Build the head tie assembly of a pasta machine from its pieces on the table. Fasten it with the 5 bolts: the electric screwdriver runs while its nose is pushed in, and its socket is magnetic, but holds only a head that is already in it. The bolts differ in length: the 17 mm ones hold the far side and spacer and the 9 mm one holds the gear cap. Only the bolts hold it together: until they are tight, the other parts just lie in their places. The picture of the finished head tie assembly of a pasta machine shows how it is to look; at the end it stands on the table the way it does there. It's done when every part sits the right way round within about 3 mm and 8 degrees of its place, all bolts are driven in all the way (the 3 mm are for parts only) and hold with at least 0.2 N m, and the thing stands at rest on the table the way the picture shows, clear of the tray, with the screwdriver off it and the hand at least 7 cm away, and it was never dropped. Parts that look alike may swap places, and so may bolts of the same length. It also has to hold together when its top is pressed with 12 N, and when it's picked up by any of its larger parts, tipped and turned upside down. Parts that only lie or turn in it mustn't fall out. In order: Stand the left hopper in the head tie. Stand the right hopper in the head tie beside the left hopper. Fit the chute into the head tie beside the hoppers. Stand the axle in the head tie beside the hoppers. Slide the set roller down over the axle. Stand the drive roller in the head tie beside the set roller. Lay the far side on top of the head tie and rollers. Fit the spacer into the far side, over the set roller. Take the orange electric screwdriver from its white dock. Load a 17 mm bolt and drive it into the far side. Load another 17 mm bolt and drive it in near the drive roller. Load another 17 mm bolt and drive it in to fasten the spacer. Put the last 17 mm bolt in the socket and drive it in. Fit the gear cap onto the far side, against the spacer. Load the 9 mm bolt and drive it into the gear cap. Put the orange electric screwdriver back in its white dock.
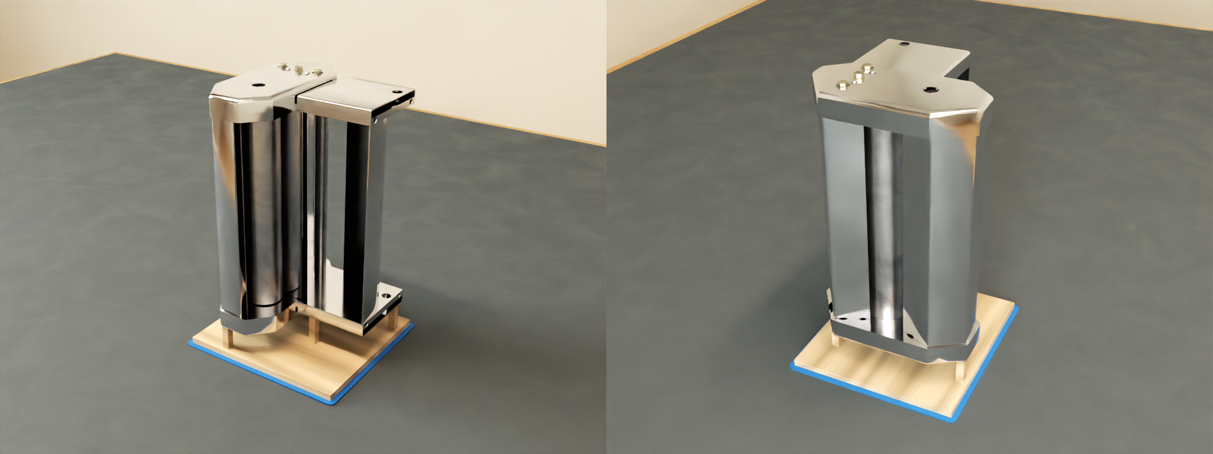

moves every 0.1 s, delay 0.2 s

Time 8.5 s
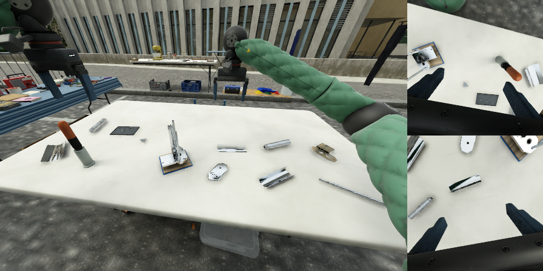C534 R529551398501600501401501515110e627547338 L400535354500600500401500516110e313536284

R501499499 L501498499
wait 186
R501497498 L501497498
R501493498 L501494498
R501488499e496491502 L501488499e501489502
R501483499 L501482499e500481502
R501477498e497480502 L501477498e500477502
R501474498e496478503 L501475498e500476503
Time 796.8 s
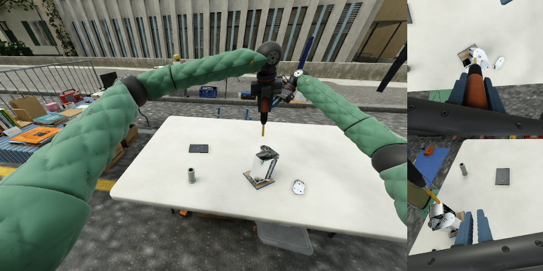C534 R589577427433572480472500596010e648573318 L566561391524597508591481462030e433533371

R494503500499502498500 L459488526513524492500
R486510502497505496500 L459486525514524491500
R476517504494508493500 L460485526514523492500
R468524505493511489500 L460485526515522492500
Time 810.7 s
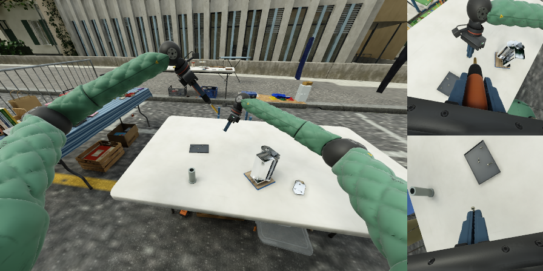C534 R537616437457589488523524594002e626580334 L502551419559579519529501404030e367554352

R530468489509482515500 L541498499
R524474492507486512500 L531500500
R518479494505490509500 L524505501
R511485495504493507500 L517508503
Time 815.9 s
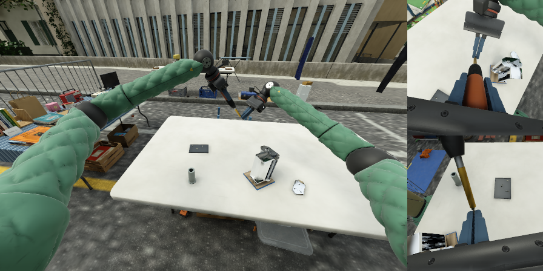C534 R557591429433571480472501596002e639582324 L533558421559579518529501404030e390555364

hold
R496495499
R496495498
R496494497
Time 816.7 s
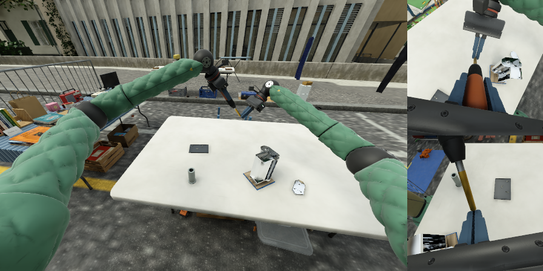C534 R556589428433571480472501596002e639581325 L533558421559579518528501404030e390554364

R500498499
R500498499
R499498499
R499498499
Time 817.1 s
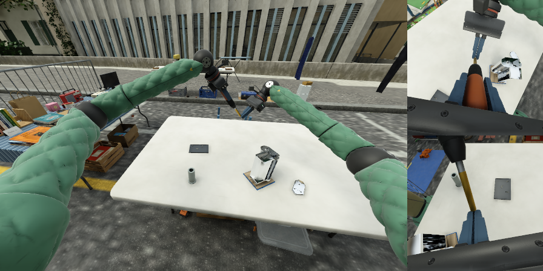C534 R556590428433571480472501596001e639581325 L533558421559579518528501404030e390555364

hold
hold
hold
hold
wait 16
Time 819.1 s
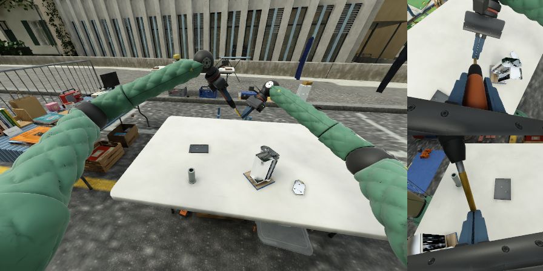C534 R556590429433571480472501596001e639581325 L533559421559579518529501404030e390555364

hold
hold
R500498499
hold
R500499499500500500514
R500499498500500500508
hold
R500498499
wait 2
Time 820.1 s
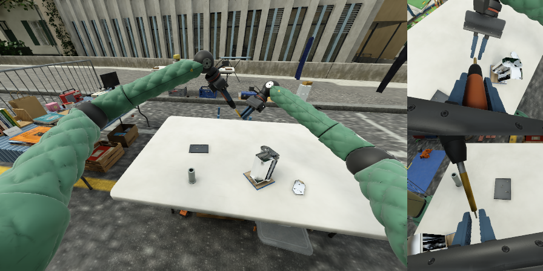C534 R556590428433571480472501596015e639581324 L533559421559579519529501404030e390555364

hold
hold
R503496499
R509492500
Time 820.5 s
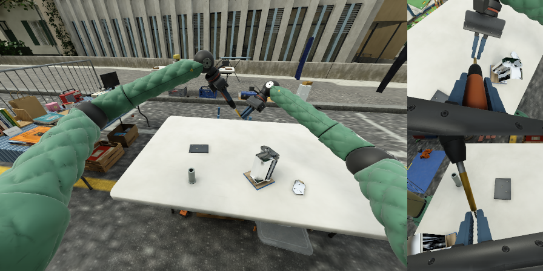C534 R556590429433571480472501596008e639581325 L533559421559579519529501404030e390555364

R513489502
R514488504
R510491503
R504495501
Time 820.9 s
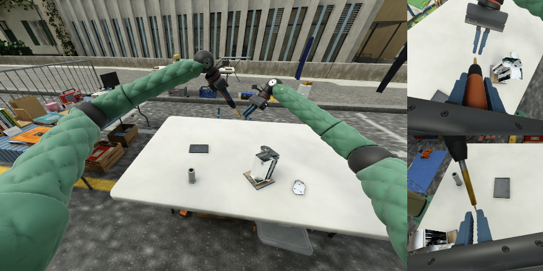C534 R561587429433571480472501596008e639580324 L533559421559579519529501404030e390555364

hold
hold
hold
hold
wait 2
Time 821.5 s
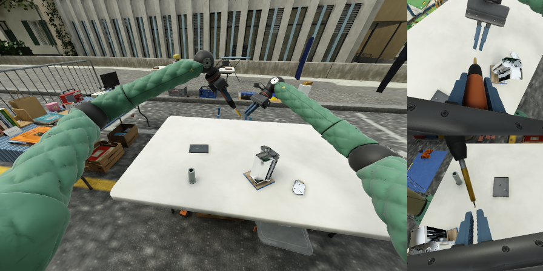C534 R563586430433571480472501596008e639578325 L533559421559579519529501404030e390555364

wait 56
R504493500 L498493496499499500500
R512485503 L496486492498497501500
R521480502 L504486488495494504500
R529481498 L521494484490490507500
R537486493 L536504481487486509500
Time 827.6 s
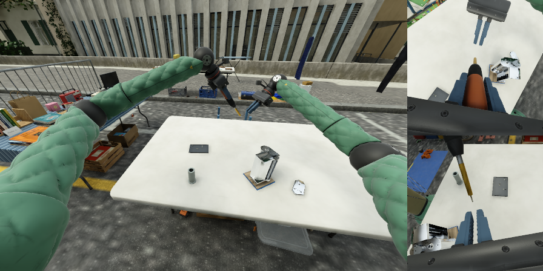C534 R567582431433571480472501596008e640576325 L532556419557580519532499405030e390553363

R542493489 L543509481487484511500
R546497486 L545510480487482512500
R545499485 L545506479489481512500
R543498485 L544504479490481512500
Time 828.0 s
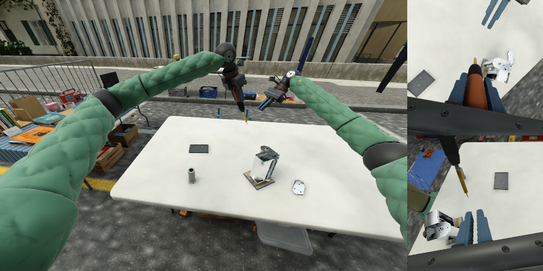C534 R583577428433571480472501596008e645574321 L548559412540591512553488416030e407545368

R539498486 L543503480491481512500
R533498488 L542504479492481512500
R526498491 L543504477492480512500
R516498495 L536504479494483511500
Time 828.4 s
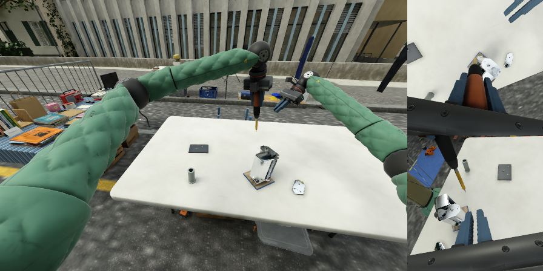C534 R602578422432571480473501596008e653573313 L568562403519598506577489438030e433536371

R505498498 L528505482496486509500
L517508489498491506500
L507511494499495503500
L501512497
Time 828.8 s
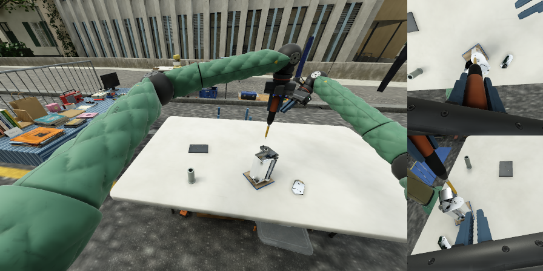C534 R607578421432571480472501596008e655573310 L582566395502600500591499459030e456531369

L499509498
R499498498 L499506498500500500500
L500504499
L500502499
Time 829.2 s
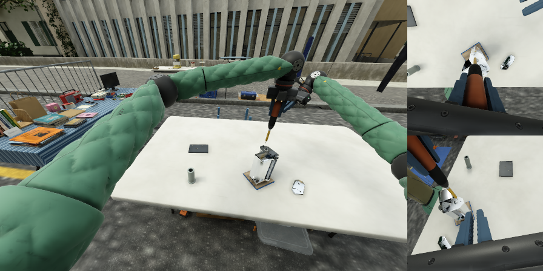C534 R607577421433571480472501596008e656573310 L584571394500600500592500461030e460533369

R499498499
L498498499
hold
hold
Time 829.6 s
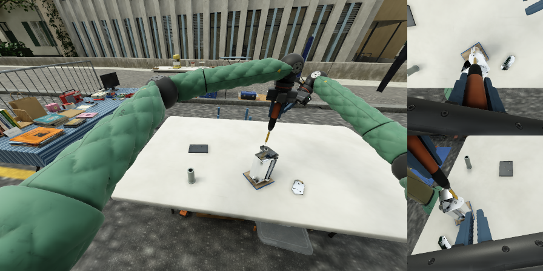C534 R608577421433571480472501596008e656573310 L584573395500600500592500462030e460534369

hold
hold
hold
hold
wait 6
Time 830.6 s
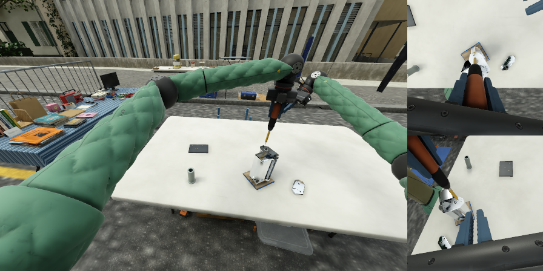C534 R608577421433571480472501596008e656573310 L584573395500600500592500461030e460534369

hold
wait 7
L498498499
L497502501
L497505502
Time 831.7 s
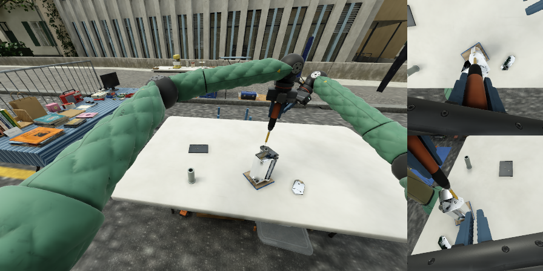C534 R608577421433571480472501596008e656573310 L584573395500600500592500461030e460534369

L497506502
L497505501
hold
hold
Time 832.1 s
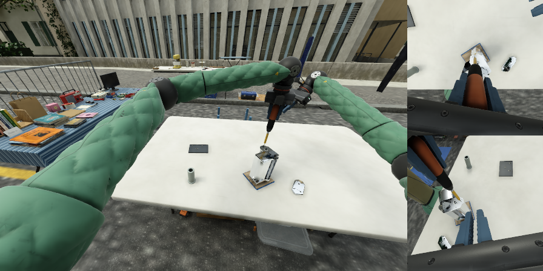C534 R608577421433571480472501596008e656573310 L584576396500600500592500461030e460535369

hold
hold
L499498499
hold
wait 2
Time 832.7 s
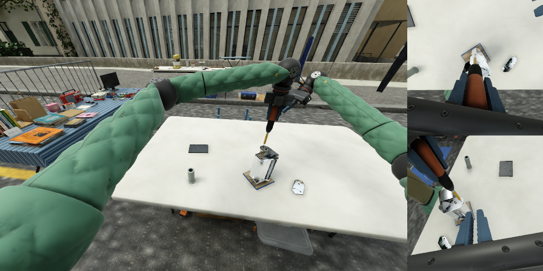C534 R608577421433571480472501596008e656573310 L584577396500600500592500461030e459536369

hold
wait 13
L497498498
hold
hold
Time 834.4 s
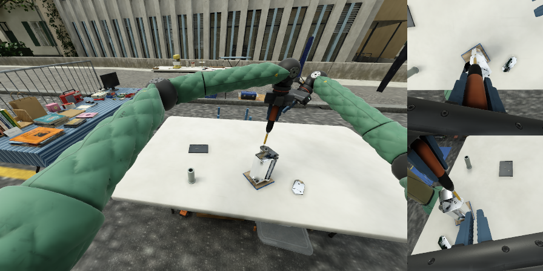C534 R608577421433571480472501596008e656573310 L583577396500600500592500461030e459536369

hold
hold
hold
hold
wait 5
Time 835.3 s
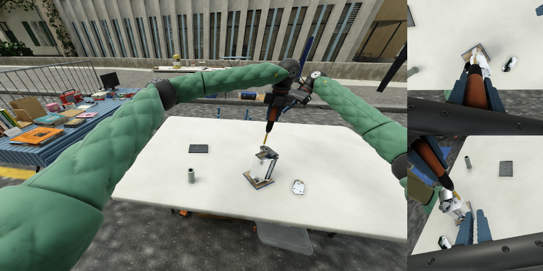C534 R608577421433571480472501596008e656573310 L583577396500600500592500461030e459536369

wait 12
L498498499
L498499499
L498500499
L499500499
